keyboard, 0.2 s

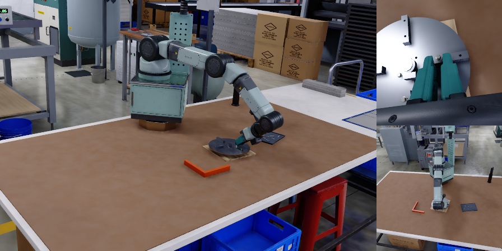R 278 696 1727, -41 67 62, 83 0 56, 12. Camera 739, 2 35 94, 100 -7 0

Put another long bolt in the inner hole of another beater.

> r1
